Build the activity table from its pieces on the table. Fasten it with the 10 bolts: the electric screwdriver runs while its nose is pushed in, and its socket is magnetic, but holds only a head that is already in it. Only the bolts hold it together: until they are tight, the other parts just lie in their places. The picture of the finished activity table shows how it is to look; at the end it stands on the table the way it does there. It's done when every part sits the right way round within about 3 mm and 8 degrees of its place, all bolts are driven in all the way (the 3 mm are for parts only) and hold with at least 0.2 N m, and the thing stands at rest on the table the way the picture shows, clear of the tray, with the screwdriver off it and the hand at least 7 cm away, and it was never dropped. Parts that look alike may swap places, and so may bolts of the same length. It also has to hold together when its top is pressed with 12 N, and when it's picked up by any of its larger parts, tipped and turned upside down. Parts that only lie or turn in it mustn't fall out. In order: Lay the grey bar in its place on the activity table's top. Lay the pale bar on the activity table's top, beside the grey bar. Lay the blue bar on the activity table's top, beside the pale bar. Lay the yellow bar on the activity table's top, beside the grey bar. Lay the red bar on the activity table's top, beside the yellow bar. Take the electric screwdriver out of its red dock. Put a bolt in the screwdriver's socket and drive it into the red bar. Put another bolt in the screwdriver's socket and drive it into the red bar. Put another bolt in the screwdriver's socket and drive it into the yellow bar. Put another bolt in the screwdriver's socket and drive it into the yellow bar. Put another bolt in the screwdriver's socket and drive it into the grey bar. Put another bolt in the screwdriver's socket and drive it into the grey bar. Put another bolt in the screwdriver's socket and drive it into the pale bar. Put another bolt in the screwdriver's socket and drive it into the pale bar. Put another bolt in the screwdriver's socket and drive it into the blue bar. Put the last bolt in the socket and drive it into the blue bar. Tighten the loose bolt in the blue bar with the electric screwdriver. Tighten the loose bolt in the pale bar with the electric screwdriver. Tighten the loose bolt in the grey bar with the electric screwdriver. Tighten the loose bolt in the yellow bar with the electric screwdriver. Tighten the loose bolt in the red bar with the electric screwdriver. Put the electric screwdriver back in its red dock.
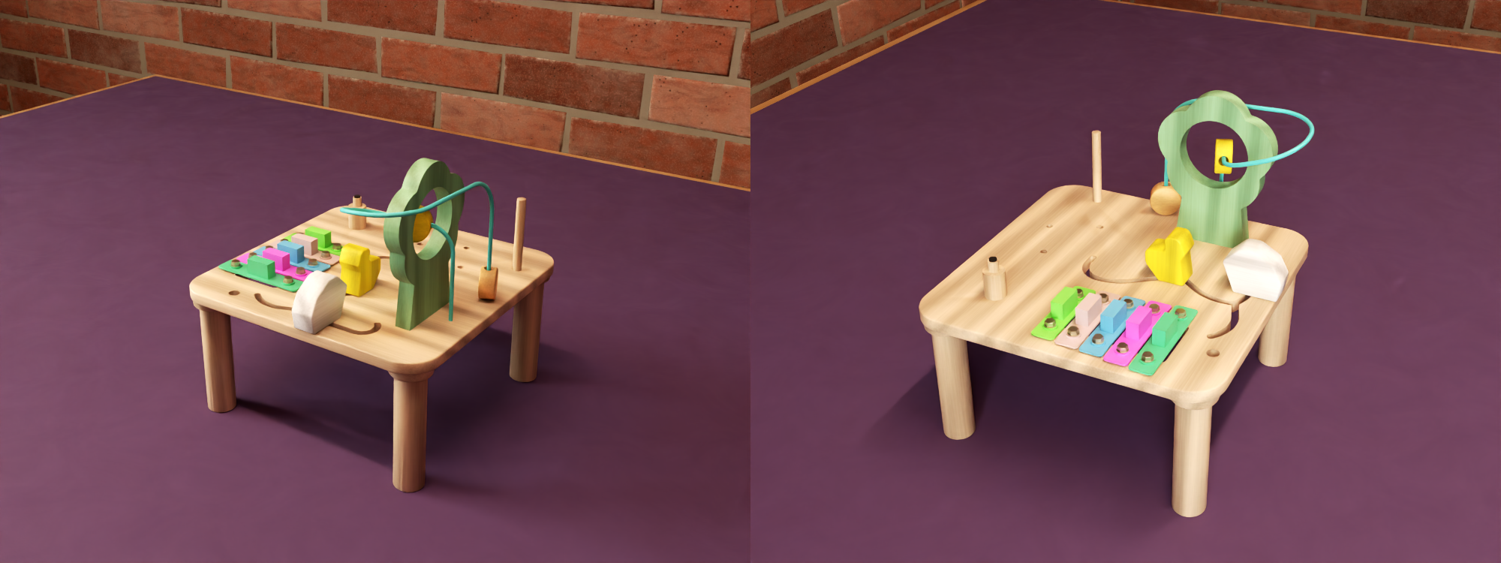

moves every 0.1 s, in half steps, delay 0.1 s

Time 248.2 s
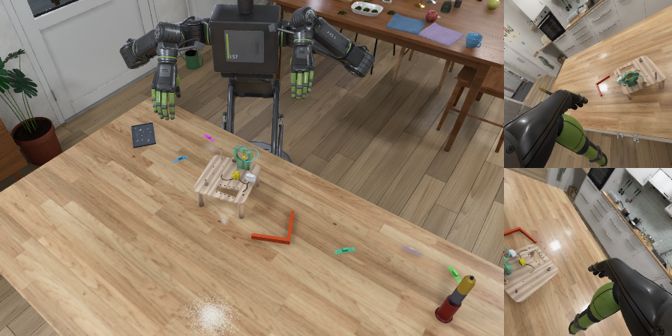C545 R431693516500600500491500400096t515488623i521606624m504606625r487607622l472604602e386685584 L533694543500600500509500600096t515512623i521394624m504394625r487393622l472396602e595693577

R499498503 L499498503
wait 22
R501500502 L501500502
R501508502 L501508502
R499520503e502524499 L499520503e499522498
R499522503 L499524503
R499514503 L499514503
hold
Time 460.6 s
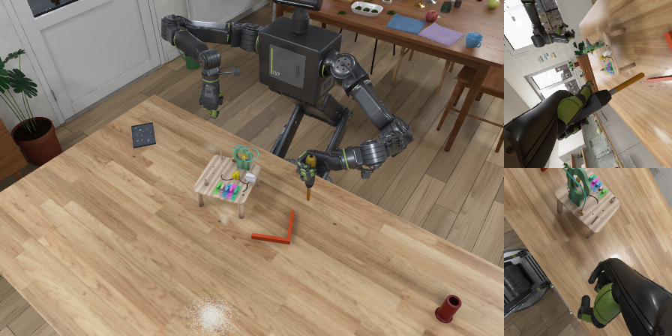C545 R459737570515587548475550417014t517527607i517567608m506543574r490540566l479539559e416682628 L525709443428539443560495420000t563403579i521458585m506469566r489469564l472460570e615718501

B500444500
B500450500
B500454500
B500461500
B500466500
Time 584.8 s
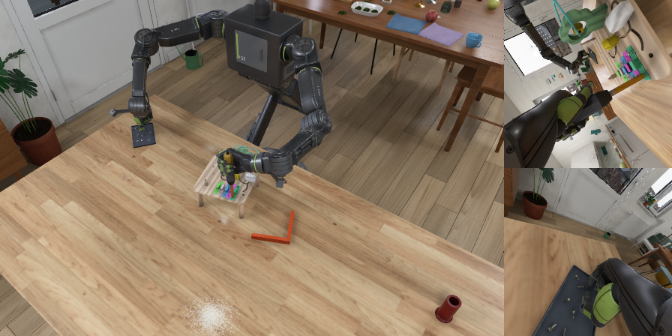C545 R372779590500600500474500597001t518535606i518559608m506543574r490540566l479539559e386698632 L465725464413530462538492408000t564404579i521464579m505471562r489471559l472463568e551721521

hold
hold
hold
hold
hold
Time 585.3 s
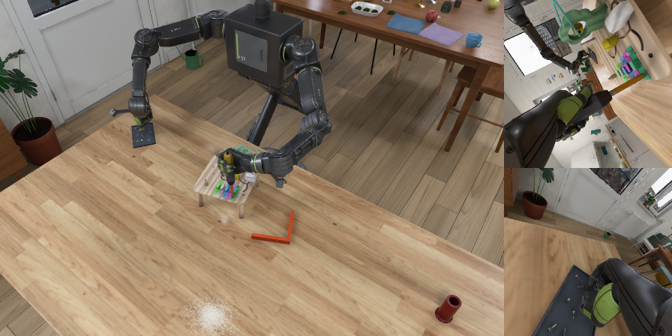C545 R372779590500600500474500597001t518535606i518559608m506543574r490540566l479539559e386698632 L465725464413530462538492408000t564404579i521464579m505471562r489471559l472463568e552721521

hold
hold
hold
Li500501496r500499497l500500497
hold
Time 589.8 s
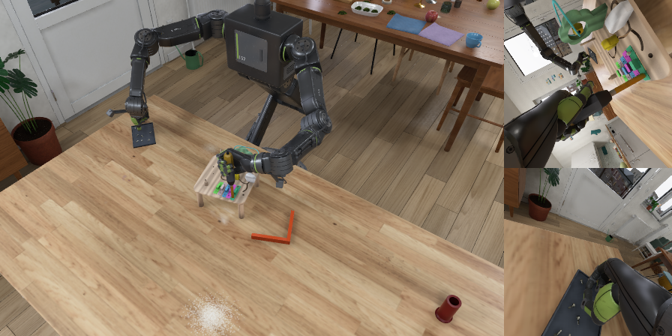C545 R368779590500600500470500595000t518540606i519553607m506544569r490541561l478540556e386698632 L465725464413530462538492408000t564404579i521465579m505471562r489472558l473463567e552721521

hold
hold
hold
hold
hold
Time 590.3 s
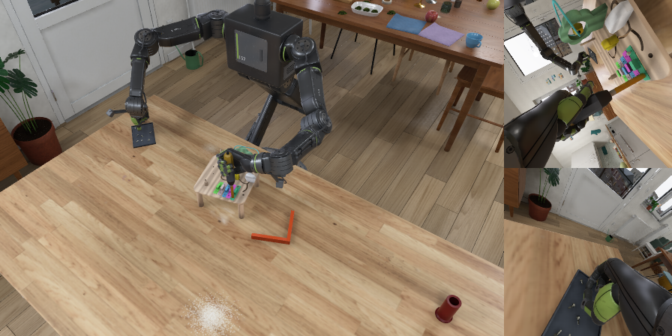C545 R368779590500600500470500595000t518540606i519553607m506544570r490541561l478540556e386698632 L465725464413530462538492408000t564404579i521465579m505471562r489472558l473463567e552721521

hold
hold
hold
hold
hold
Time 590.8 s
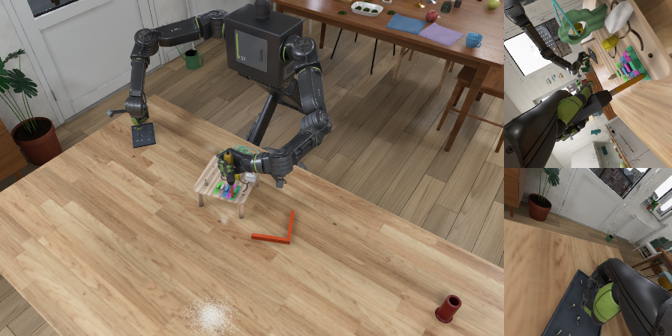C545 R368779590500600500470500595000t518540606i519553607m506544570r490541561l478540556e386698632 L465725464413530462538492408000t564404579i521465579m505471562r489472558l473463567e552721521

hold
hold
hold
hold
hold
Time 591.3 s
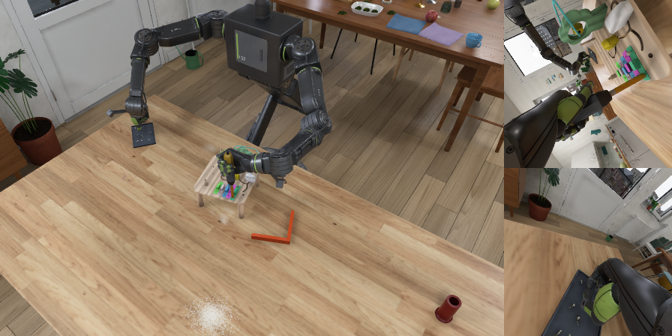C545 R368779590500600500470500595000t518540606i519553607m506544570r490541561l478540556e386698632 L465725464413530462538492408000t564404579i521465579m505471562r489472558l473463567e552721521

hold
hold
hold
hold
hold
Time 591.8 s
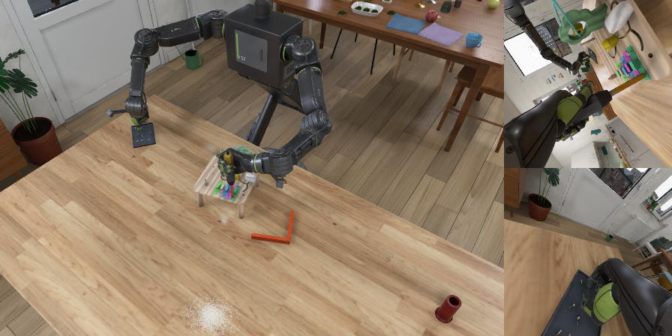C545 R368779590500600500470500595000t518540606i519553607m506544570r490541561l478540556e386698632 L465725464413530462538492408000t564404579i521465579m505471562r489472558l473463567e552721521

hold
R501496502 L500504500
R499490503496504493500 L503498501
R499480503495508485500 L499492503497500499500
R499472503492510479500 L484496508493500486500
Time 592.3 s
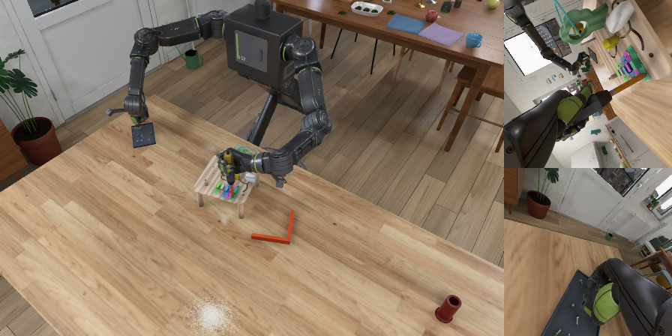C545 R368777590503600498472502596000t518540606i519553607m506544570r490541561l478540556e385697633 L465724464413530462538492408000t564403579i521465579m505471562r489472558l473463567e552721521

R504468498489512474500 L467504515489500474500
R513470495487514471500 L462508517485500467500e477470489
R522472491489516470500 L463510519485502465500i500501495
R526476489488516468500 L463512519485502465500
R525478487489516470500 L469510514487500471500
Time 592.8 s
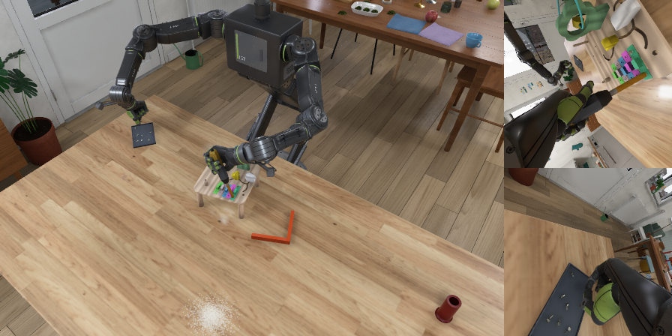C545 R373770587528595487487517598000t518540606i519553607m506544570r490541561l478540556e384696637 L457728467423548458532473409000t564404578i521465578m505471562r489472558l473463567e547715519

R528478488489518470500 L484496508491500482500
R530478489491516469500 L499478507
R531478491491516469500 L506462512498502501500
R530476489491516469500 L506446520498506505500
R530478489491516469500 L498430535498510510500
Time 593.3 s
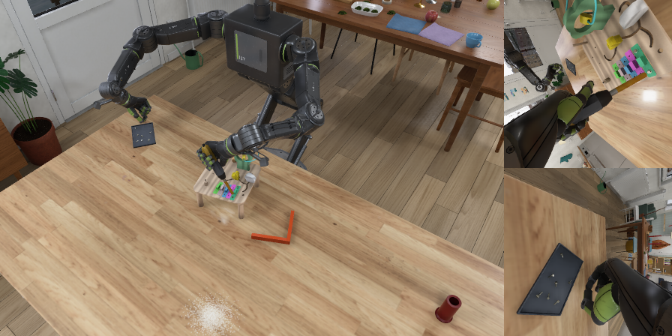C545 R381764583550582472509527596000t518540606i519553607m506544570r490541561l478540556e383698639 L454724470428553456529465411000t564404579i521466578m505471562r489472558l473463567e544711518

R530478489491518469500 L491426552497512513500
R529478487491518469500 L483440572497514513500e513498500
R531478486491516469500 L476458584500514513500
R531478486491516469500 L466476591502514513500
R528480488491518469500 L461486592501514511500
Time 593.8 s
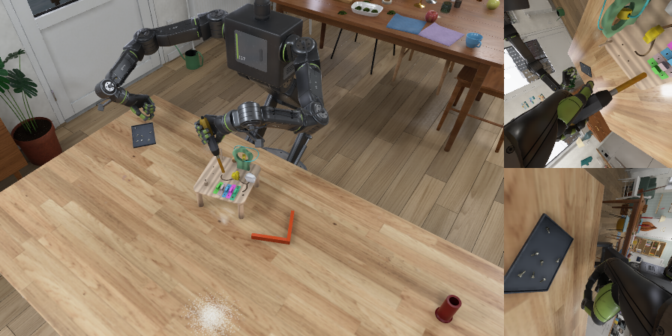C545 R389757579566562457532529590000t518540606i519553607m506544570r490541561l478540556e383702641 L449709487417543464522466409000t565404579i521466578m505471562r489472558l473463567e547711518

R528478488491518469500 L460492592501514511500
R531478491491516469500 L460492594502516513500
R532476488491516469500 L463492595504516512500
R531476486491516469500 L464492592505514509500e480516506
R533478485491516469500 L465490590506514508500
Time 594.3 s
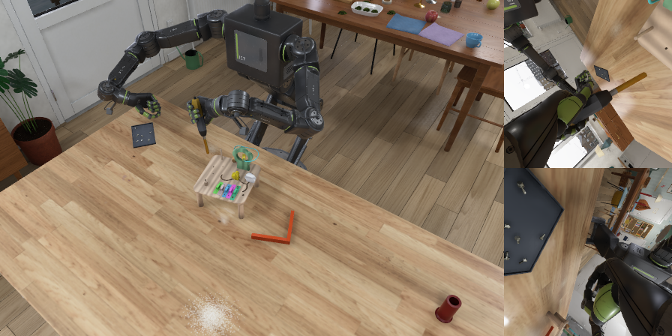C545 R397751574572538442554523581000t518540606i519553607m506544570r490541561l478540556e383707645 L438708513409534476514469406000t565404579i521466578m505471562r489472558l473463567e544718520

R533480485491518469500 L464486588506516508500
R533478485491518469500 L458488589508516507500
R534478487491516469500e501518520 L456494585508516507500
R534478487491516469500 L457496583509514504500
R534476487489516470500 L459498575511514503500
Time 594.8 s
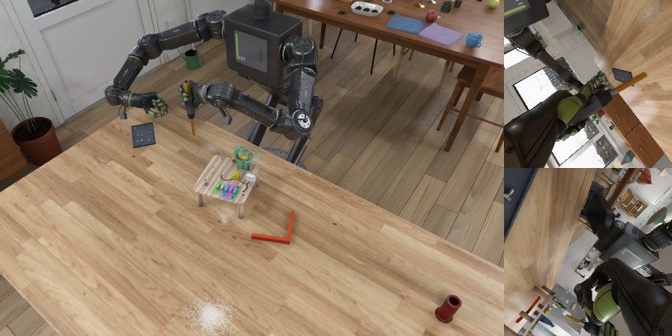C545 R406744569569512429571511570000t518540606i519553607m506544570r490541561l478540556e383712651 L426706536405529491502476403000t565404579i521466578m505471562r489472558l473463567e535722522

R533476485490516471500 L457494574513514503500e450504516
R532480484490514476500 L455494575512514501500
R531486477493508486500 L455492575511512499500
R527492473497504495500 L458496566512510496500
R518494482 L469508545510508497500
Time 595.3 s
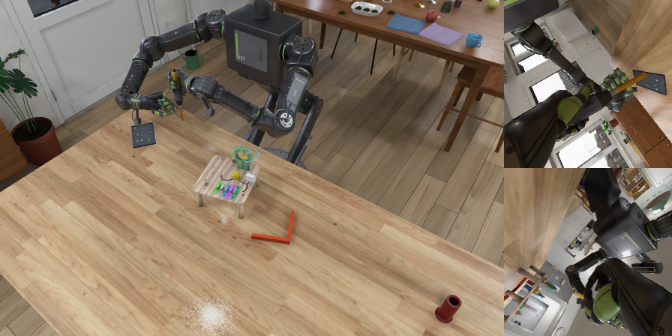C545 R413739564561493421579500561000t518540606i519553607m506544570r490541561l478540556e384717655 L413705557404528505491487401000t565404579i521466578m505471562r489472558l473463567e520724527

R509496495500500500500 L483518524508506498500
R504498500 L496512509
R503498501
hold
hold
hold
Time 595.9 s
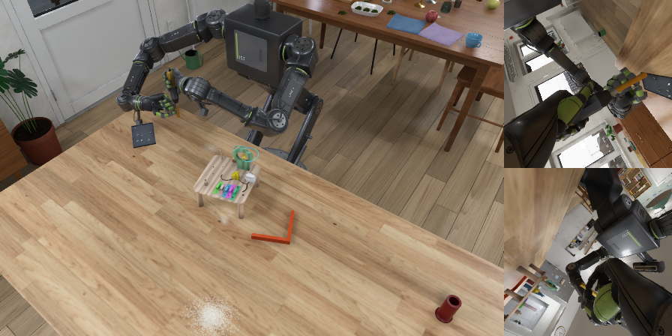C545 R414739562561493421579500561000t518540606i519553607m506544570r490541561l478540556e384718653 L409708562405529510487492401000t565404579i521466578m505471562r489472558l473463567e515726531

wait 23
R504500500503498501500 L504498503499502498500
R511506499507496505500 L502498504499508498500
R516512496510492511500 L503496505501516497500
R521516492514490513500 L503496505502520499500
R522518491515488512500 L504496507500522500500
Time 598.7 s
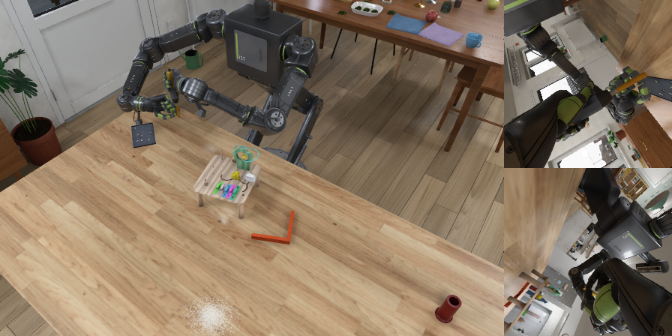C545 R416742562564500423577500564000t518540606i519553607m506544570r490541561l478540556e384717652 L409708563406530518479492403000t565404579i521466578m505471562r489472558l473463567e513725531

R524514490513490512500 L505498506500518500500
R525506492509494509500 L505498504500512500500
R526500494
R523496493501498502500 L504496503
R513496495 L504496503499500498500
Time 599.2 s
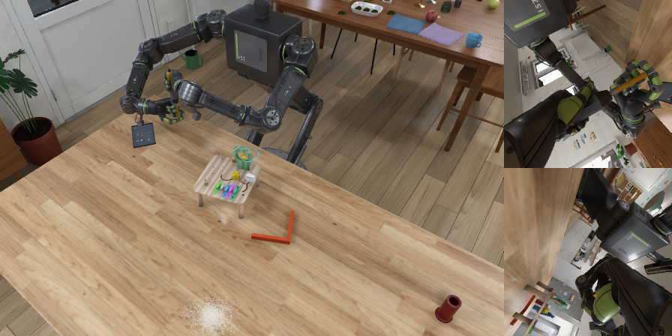C545 R422745559568511428573500569000t518540606i519553607m506544570r490541561l478540556e385716646 L409708564409529529468492406000t565404579i521466578m505471562r489472558l473463567e509724533

hold
hold
hold
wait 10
R503498501500504500500 L504496498500496500500
R504498503500508500500 L503496496500492500500
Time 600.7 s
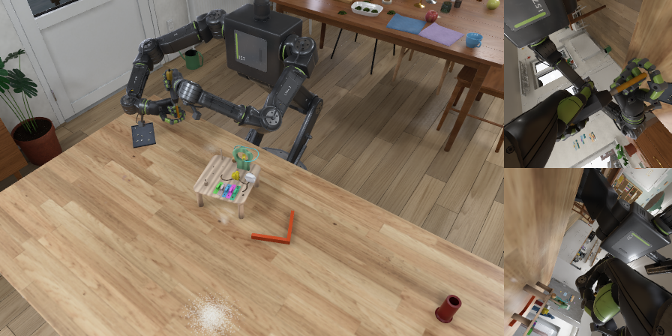C545 R423745559568511428573500569000t518540606i519553607m506544570r490541561l478540556e385716646 L409708564409529529468492406000t565404579i521466578m505471562r489472558l473463567e509724533

R504498503502512499500 L503498496500486500500
R504498503502516499500 L501498497499480498500e521504489
R502498504500514500500 L503498496499476498500
R502498504500512500500 L504496494498476501500
L504496495500482500500
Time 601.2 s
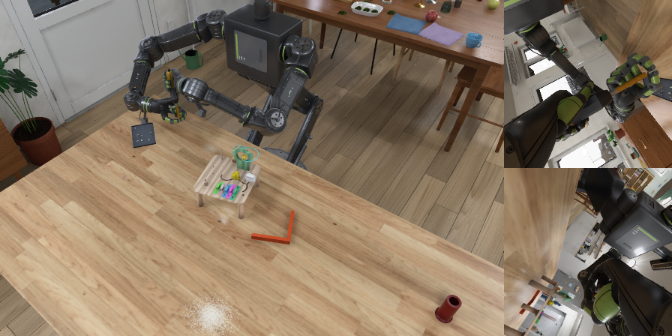C545 R423745559560512420580500560000t518540606i519553607m506544570r490541561l478540556e384716652 L409708563405529513484492402000t565404579i521466578m505471562r489472558l473463567e513725531

L504498495500486500500
L504496498500492500500
L504496500
hold
hold
R503498501
